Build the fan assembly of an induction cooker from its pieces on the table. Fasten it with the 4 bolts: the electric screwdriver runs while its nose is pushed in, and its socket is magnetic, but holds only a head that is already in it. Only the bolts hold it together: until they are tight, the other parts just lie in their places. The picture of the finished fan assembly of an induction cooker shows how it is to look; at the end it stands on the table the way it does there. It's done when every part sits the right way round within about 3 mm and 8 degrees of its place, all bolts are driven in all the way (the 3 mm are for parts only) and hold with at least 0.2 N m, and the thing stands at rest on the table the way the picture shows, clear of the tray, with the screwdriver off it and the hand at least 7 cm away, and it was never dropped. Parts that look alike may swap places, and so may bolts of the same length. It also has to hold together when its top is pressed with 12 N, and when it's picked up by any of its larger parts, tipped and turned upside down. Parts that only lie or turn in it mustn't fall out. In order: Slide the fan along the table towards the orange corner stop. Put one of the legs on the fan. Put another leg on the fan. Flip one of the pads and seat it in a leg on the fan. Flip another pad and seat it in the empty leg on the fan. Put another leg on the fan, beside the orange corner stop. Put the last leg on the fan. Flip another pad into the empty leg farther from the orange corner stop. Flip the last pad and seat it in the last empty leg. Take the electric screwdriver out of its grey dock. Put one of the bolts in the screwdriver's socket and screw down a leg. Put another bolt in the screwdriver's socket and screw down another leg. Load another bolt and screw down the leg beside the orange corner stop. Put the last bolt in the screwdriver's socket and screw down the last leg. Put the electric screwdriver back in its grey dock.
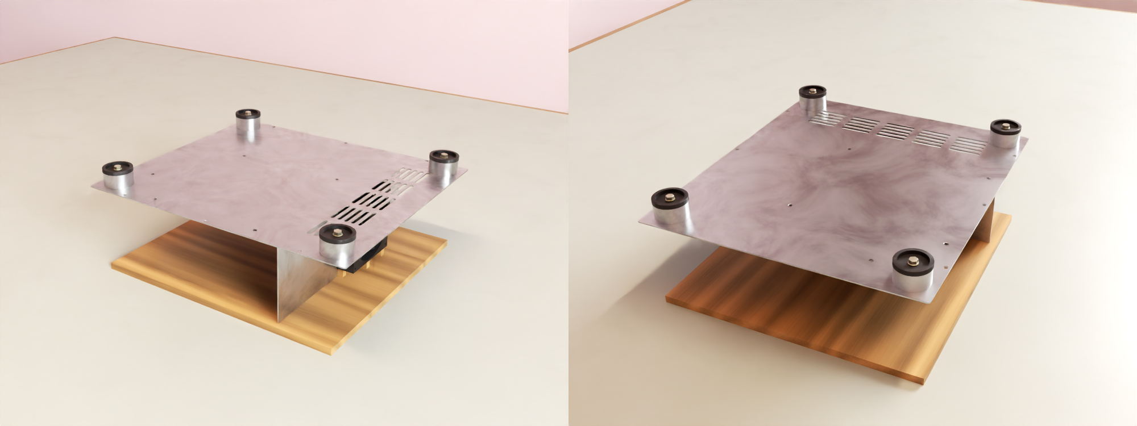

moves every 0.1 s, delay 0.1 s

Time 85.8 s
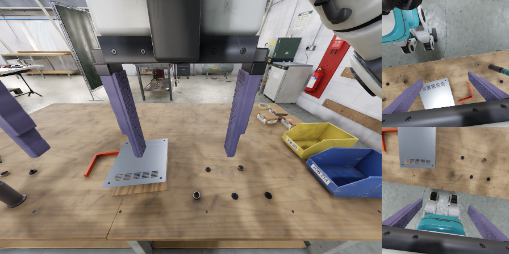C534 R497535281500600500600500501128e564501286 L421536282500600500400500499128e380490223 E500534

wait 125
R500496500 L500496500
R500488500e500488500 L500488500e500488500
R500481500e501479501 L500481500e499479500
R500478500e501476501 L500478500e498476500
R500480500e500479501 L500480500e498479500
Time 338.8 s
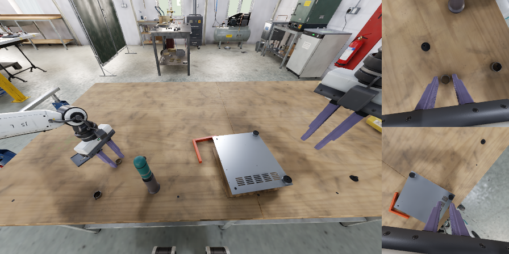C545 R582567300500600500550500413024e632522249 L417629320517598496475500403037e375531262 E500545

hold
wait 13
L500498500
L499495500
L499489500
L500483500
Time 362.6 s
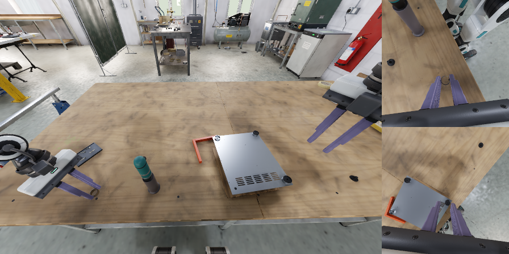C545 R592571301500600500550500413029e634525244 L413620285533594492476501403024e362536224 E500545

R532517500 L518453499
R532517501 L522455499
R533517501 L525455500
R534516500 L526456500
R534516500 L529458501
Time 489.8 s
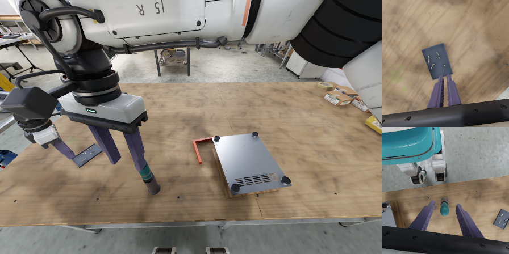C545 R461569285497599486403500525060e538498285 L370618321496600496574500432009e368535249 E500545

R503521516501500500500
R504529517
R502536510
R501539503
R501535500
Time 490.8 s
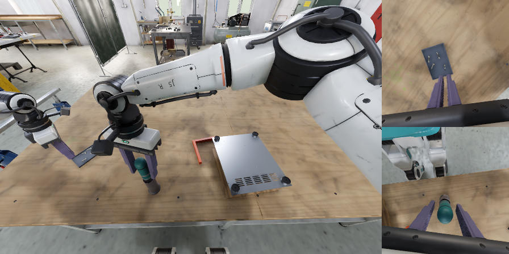C545 R463597291497599487403500525060e537511291 L370618321496600496574500432009e368535249 E500545

R500502500
hold
hold
hold
hold
R500500500500500500460
R500500500500500500460
R500500500500500500460
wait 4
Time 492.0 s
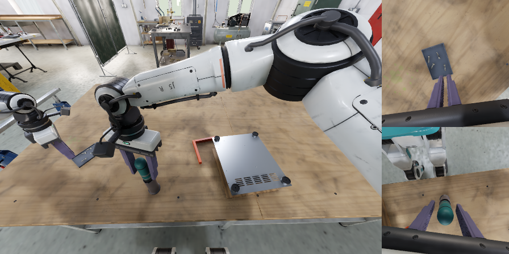C545 R463598291497599487403500525060e537511291 L370618321496600496574500432009e368535249 E500545

R500500500500500500461
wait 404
R499499500
R500496500 L501503501
R500492500 L502506501
R500485499 L503510503500501500500
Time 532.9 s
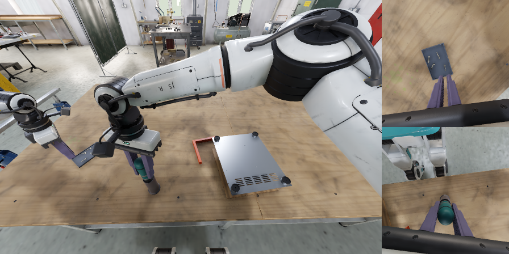C545 R463597291497599487403500525033e537511291 L370618321496600496574500432009e368535250 E500545

R500477499 L504514505
R500473500 L504515504500501500500
R500472501 L503514504
R501472500499500500500 L502514502500501501500
R501472500 L501512501
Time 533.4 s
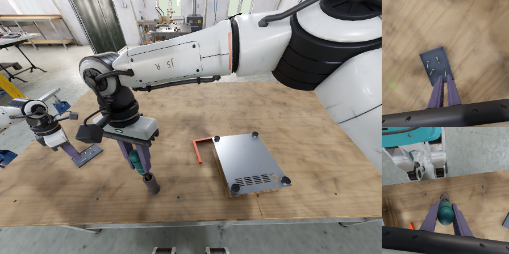C545 R462585291497599487403500525033e538506289 L372625323496600496573500432009e370538253 E500545

R500472500 L499509500501501500500
R500472500 L499506500
R501470500 L500505500
R506470500 L501505500
R520470503 L500505500
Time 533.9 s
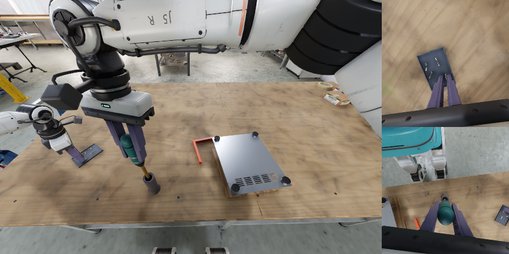C545 R463570291497599486403500525033e539499286 L372630323496600497572501430009e370539254 E500545

R535473505 L500504500
R543480506 L501502500
R547488506
R549493507
R550496508
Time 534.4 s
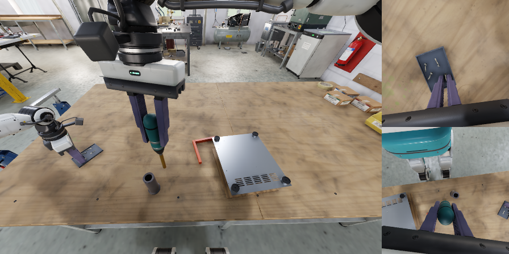C545 R482557294496599487403500525033e557493286 L372632323496600497572501430009e370540254 E500545

R551498508e544499494
R551499508
R551499507
R551499507
R550499507
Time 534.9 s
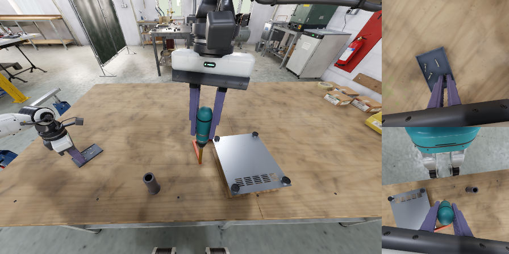C545 R510556298496599487403500525033e583494283 L372632323496600497572501430009e370540254 E500545

R549498507
R544497506
R537497505
R525497503
R514497502
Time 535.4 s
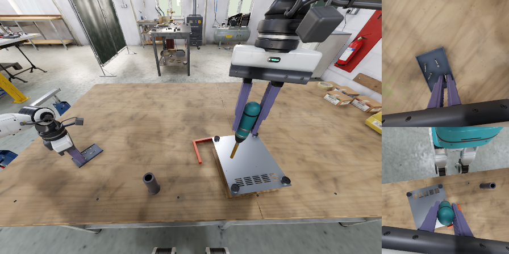C545 R535556302496599486403500525033e603499275 L372632323496600497572501430009e370540254 E500545

R506498501e502497496
hold
hold
hold
hold
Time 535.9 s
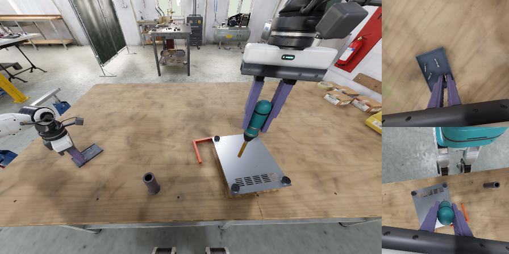C545 R539555302497599486403500525033e605499273 L372632323496600497572501430009e370540254 E500545

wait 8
L500501500500500500491
hold
hold
hold
hold
hold
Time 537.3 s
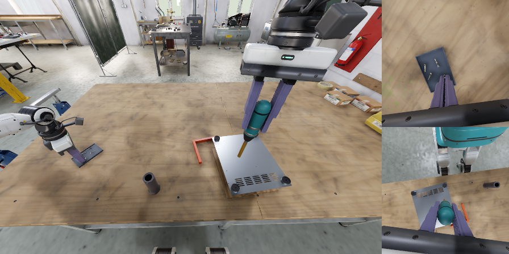C545 R539555302497599486403500525033e605499273 L372632323496600497572501430001e370540254 E500545

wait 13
L500501500500500500509
L500498500
L500494500
L500484500
L503475499499500499500
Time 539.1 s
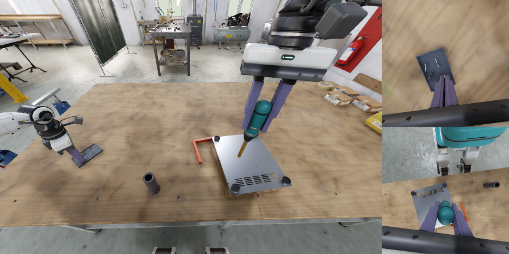C545 R539555302497599486403500525033e605499273 L372630323496600497572501430002e370539254 E500545

L514466498499502496500
L526461498498504493500
L534464498497507490500
L540472498497509486500
L544480499497509484500
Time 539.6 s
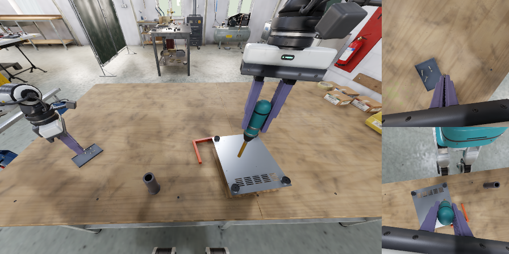C545 R539555302497599486403500525033e605499273 L384611322508600494565490425002e369535252 E500545

L546484498498509484500
L547487499499510484500
L548488499499509483500
L549490499499509483500e505501509
L550492498500509484500
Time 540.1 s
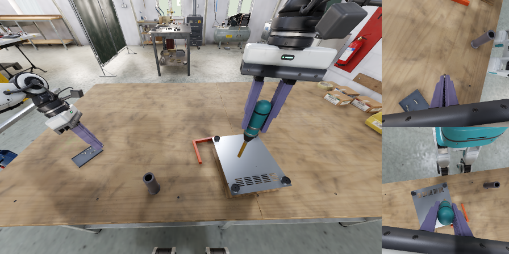C545 R539555302497599486403500525033e605499273 L411603322536592487545471415002e371536256 E500545

L551492498501508484500
L551493497502508483500
L551494497502508482500
L550496496502507483500
L550497496503506483500
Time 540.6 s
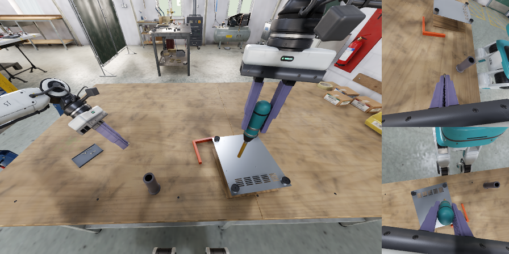C545 R539556302497599486403500525033e605499273 L439600320561577482520463409002e374540261 E500545

L551497496504506483500e507511509
L552497496504506483500
L552497496504506483500
L551497494504505482500
L550496494504504482500
